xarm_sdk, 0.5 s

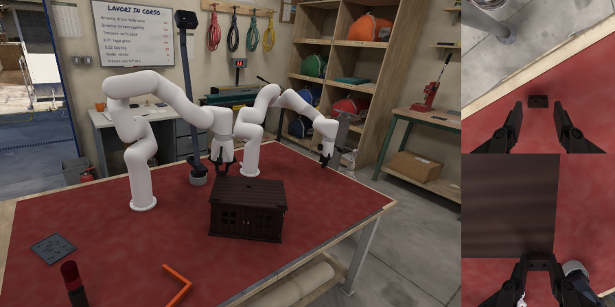R 260 -8 210, 1 0 -100, -63 -77 0, 32. L 244 803 49, 0 0 -100, 85 -53 0, 47. Camera 1110 -556 762, -74 52 -42, 55 83 5
right.set_servo_cartesian([260.4, -8.4, 210.4, -179.7, -0.2, -39.3])
right.set_gripper_position(310)
left.set_servo_cartesian([243.8, 803.2, 49.0, -179.7, 0.0, 58.2])
left.set_gripper_position(450)

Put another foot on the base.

right.set_servo_cartesian([266.2, -13.2, 205.8, -179.8, -0.2, -39.4])
right.set_gripper_position(198)
left.set_servo_cartesian([243.7, 803.3, 49.0, -179.7, 0.0, 58.2])
